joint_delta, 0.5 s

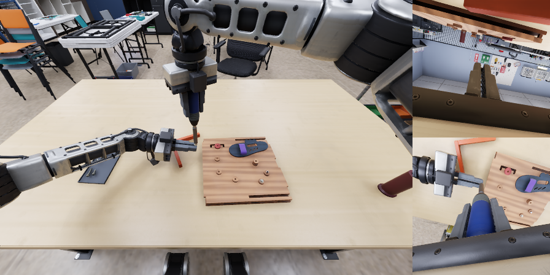R joints 103 6 -90 78 -78 93 42, 450 35 1006, 2 1 -100, 50 -86 0, 32. L joints 52 44 -79 83 -23 47 -106, 449 45 847, 2 -98 -19, 100 2 -1, 4. Torso joints 375. Base. Head 0 47. Camera 120 0 1248, 68 0 -73, 0 -100 0

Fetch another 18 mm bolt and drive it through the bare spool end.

R495502497507496495504490 L500500500500500500500496 B500500500
